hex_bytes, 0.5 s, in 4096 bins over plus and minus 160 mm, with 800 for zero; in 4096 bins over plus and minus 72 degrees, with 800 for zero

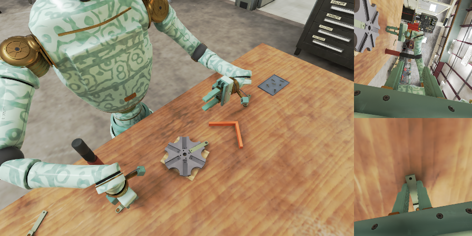R -227 699 183, 1 100 0, 75 0 -66, 17. L 73 521 472, -77 0 -63, 0 -100 0, 40. Base. Camera 712, -6 79 62, 100 7 0

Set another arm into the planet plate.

8A482859F7F5896874FF28599B6ADA8047EC9B2A7C800800800
